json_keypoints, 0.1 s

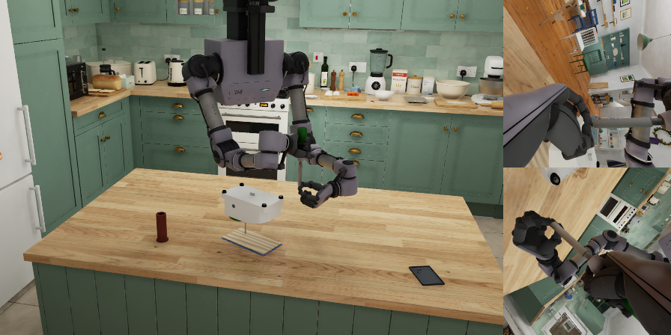R 469 61 387, 37 92 -14, -90 31 -31, 0, tips 33 78 94, 26 110 121, 5 37 67, -11 32 64, -25 27 65. L 433 4 246, -51 -82 26, -71 57 42, 0, tips 15 -39 108, 21 -50 109, 5 -43 68, -12 -41 60, -27 -39 54. Base. Camera 1794 -910 901, -83 44 -33, 47 89 1
{"right": {"points": [424.7, -49.3, 403.4, 477.9, 57.8, 390.0, 460.0, 64.1, 383.8], "thumb": [32.5, 78.2, 94.4], "index": [26.4, 109.7, 120.8], "middle": [5.0, 37.3, 66.7], "ring": [-10.6, 31.8, 64.0], "little": [-24.8, 27.4, 65.4]}, "left": {"points": [494.3, 103.0, 215.5, 426.0, 10.1, 250.3, 440.1, -1.3, 241.9], "thumb": [15.3, -39.2, 107.9], "index": [21.2, -50.5, 109.0], "middle": [5.0, -43.5, 67.5], "ring": [-11.6, -41.4, 59.5], "little": [-27.4, -38.8, 53.8]}, "base": [0.0, 0.0, 0.000]}

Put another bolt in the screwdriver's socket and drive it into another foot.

{"right": {"points": [425.0, -49.3, 404.1, 478.3, 57.8, 390.4, 460.4, 64.1, 384.2], "thumb": [32.6, 78.0, 93.7], "index": [26.5, 109.7, 120.8], "middle": [6.0, 43.8, 59.1], "ring": [-10.6, 41.7, 53.2], "little": [-25.8, 38.4, 45.4]}, "left": {"points": [497.8, 107.0, 230.5, 427.3, 11.4, 250.3, 442.0, 0.8, 241.9], "thumb": [15.7, -41.2, 107.0], "index": [21.2, -45.9, 105.6], "middle": [5.0, -43.5, 67.4], "ring": [-11.4, -41.4, 59.4], "little": [-27.2, -38.9, 53.7]}}
